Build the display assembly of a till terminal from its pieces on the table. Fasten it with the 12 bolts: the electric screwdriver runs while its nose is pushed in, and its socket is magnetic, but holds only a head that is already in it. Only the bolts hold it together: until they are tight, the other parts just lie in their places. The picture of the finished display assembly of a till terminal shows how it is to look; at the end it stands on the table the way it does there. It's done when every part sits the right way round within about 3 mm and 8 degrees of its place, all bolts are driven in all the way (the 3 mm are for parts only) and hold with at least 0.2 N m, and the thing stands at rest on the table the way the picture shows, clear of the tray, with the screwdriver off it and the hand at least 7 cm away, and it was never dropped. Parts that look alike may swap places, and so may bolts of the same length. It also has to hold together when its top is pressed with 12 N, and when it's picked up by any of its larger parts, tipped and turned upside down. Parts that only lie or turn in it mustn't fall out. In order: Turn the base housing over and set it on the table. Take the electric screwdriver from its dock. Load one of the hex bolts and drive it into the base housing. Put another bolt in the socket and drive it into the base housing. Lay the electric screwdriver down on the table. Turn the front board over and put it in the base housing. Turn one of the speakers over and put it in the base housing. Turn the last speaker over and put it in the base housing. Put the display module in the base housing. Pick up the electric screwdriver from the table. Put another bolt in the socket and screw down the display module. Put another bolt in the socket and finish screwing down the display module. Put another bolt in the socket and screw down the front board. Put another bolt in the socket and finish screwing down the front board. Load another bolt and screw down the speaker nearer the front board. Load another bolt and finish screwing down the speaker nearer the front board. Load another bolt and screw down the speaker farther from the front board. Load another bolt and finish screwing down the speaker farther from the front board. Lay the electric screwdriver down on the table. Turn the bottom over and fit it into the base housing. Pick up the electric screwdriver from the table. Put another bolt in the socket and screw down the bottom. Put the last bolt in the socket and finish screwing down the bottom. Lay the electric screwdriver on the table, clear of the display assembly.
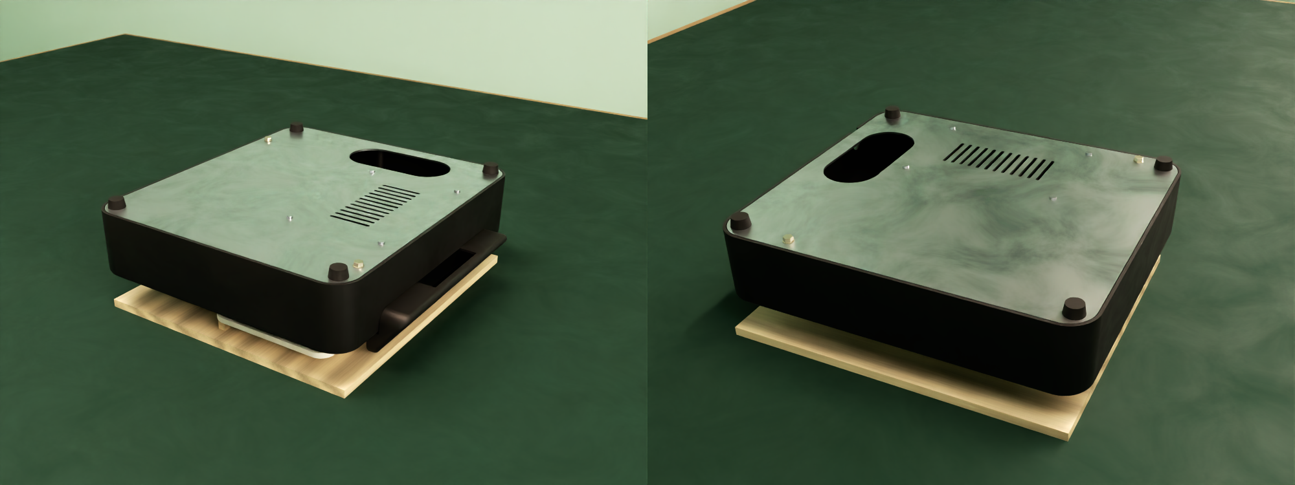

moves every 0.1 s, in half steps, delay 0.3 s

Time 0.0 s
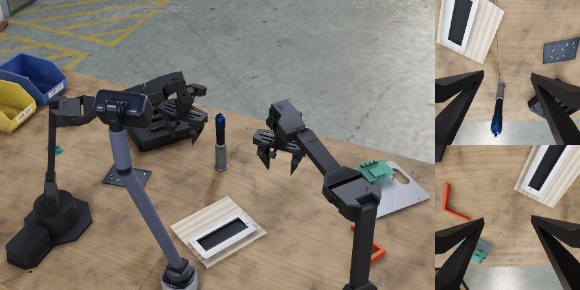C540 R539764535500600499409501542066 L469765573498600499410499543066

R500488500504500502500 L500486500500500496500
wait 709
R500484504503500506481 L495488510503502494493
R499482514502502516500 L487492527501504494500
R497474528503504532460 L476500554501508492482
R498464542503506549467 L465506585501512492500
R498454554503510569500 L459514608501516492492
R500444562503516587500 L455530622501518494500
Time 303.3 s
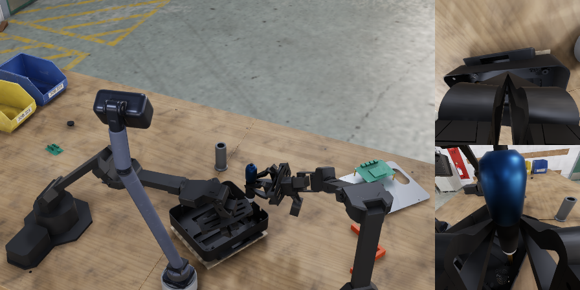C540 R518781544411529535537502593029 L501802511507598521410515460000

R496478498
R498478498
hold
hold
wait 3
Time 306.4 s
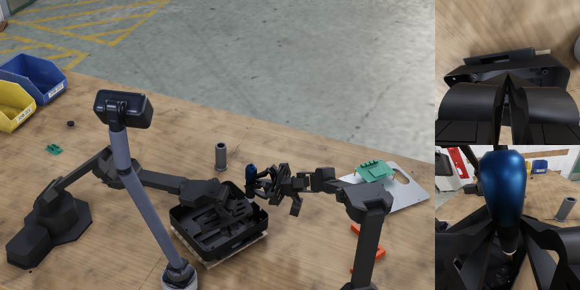C540 R518781544411529536537501593029 L501802511507598521410515460000

hold
R494480495
hold
hold
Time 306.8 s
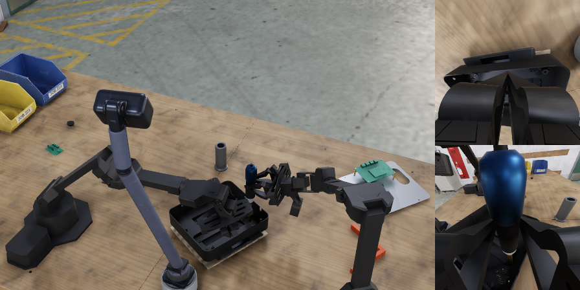C540 R518781544411529536537501593029 L501802511507598521410515460000

hold
R498480498
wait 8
R498482498
R498486500
R498488500
R500490500
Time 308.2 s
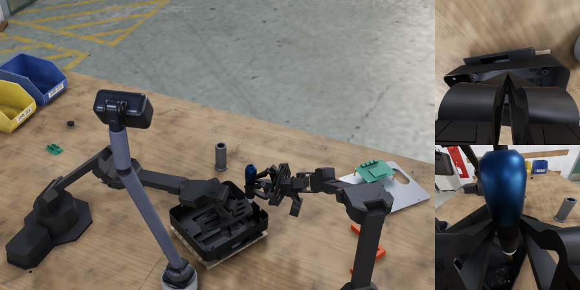C540 R517781544411529536537500593029 L501802511507598521410515460000

hold
R500492500
R502492502
R504494502
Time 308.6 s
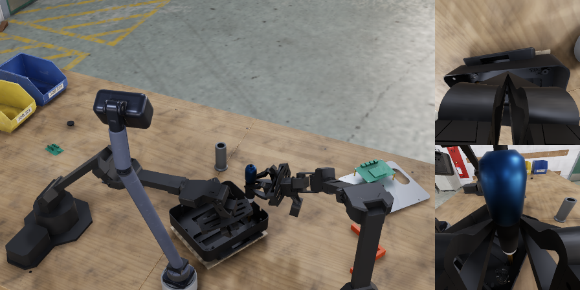C540 R517781544411529536537500593029 L501802511507598521410515460000

hold
hold
R502492502
R500490502
R498488502
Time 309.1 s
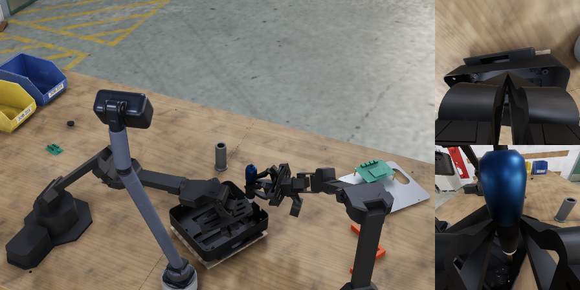C540 R518781543411529536537500593029 L501802511507598521410515460000

R494482503
R495482506
R501486510
R505488511
R505490511
R501486506
R496482500
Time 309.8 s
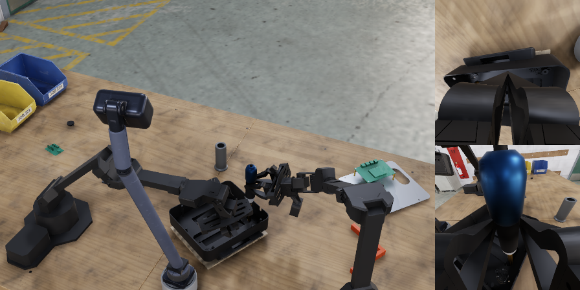C540 R518781544411529536538501593029 L501802511507598521410515460000

R492480495
hold
R494482495
hold
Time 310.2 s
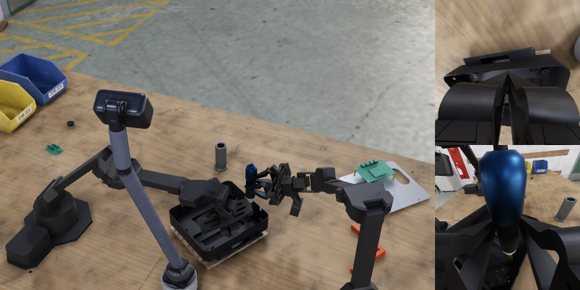C540 R518781544411529536537501593029 L501802511507598521410515460000

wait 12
R496480498
R496468500508500503500
R494450501510500503500
R490436497512500503500
R489426493
R489434491514498503500
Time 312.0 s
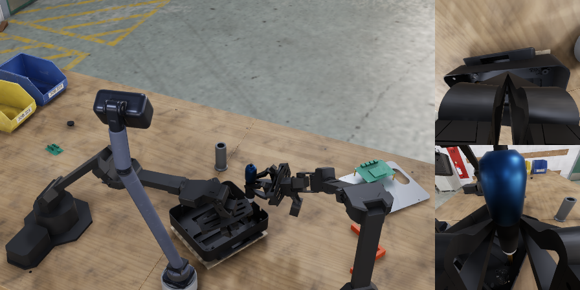C540 R517781544411529536538501593029 L501802511507598521410515460000

R495454491
R496466496510498501500
R498470498
R498470498508500503500
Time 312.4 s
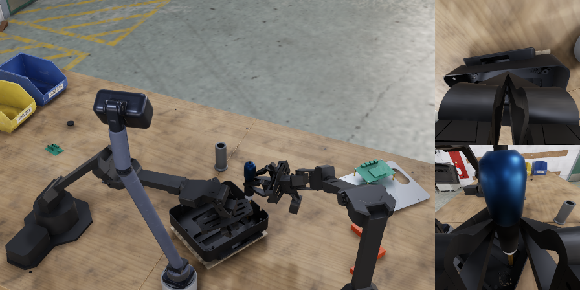C540 R516777543411529536538500593029 L501802511507598521410515460000

hold
hold
hold
hold
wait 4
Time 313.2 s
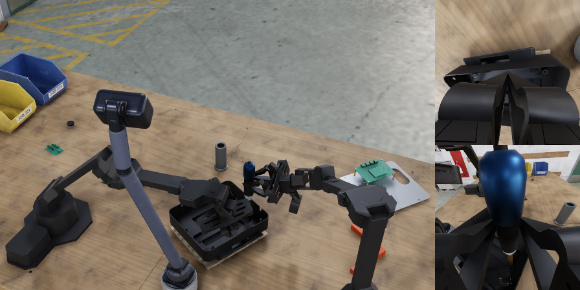C540 R516777542411530535537499593029 L501802511507598521410515460000

hold
hold
hold
hold
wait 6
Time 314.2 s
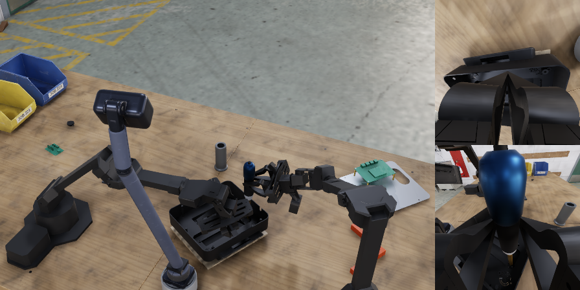C540 R516777542411530535537499593029 L501802511507598521410515460000

hold
hold
hold
hold
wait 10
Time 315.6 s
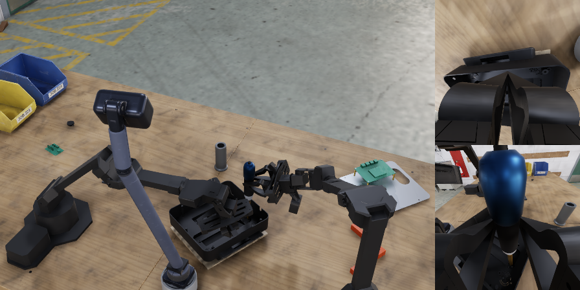C540 R516777542411530535537499593029 L501802511507598521410515460000

hold
hold
hold
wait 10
R500474500
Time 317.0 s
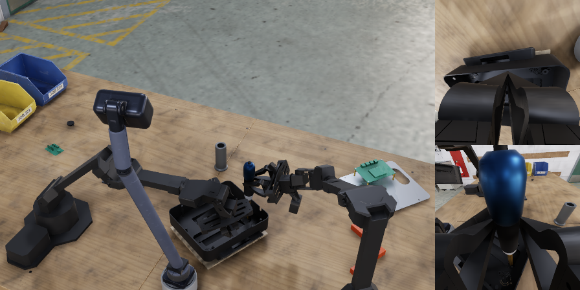C540 R516777542411530535537499593029 L501802511507598521410515460000

R502488500
R506498499
R506502501
R506502503
R506496505
R504494502
R504492504
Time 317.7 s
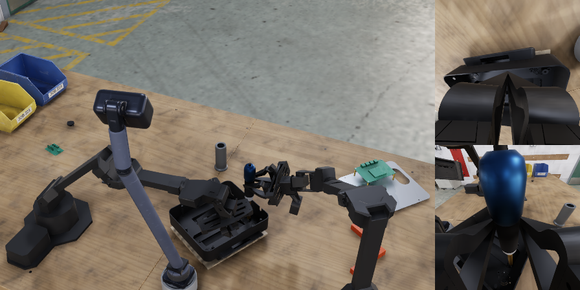C540 R517778542411529536536496593029 L501802511507598521410515460000

R502494504
R502492504
R504492504
R506490505
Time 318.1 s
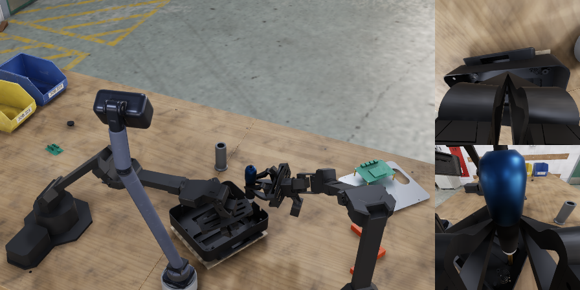C540 R517780542411529536536497593029 L501802511507598521410515460000

R506490505
R504492504
R500490504
R493486505
